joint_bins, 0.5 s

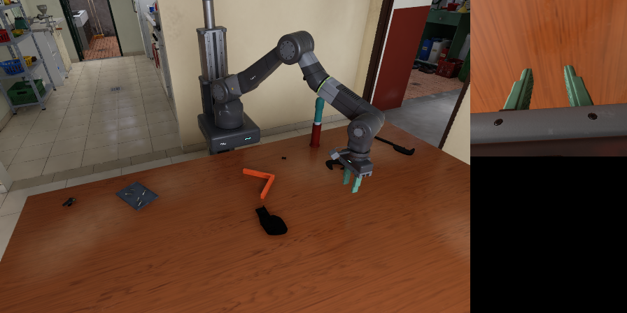R joints -26 64 49 0 67 118, 701 235 62, 0 0 -100, -100 4 0, 38. Torso joints 420. Base. Camera 1305 -374 703, -80 25 -55, 33 94 -4

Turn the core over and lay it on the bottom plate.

121 126 130 141 125 125 104 128 128 128 128
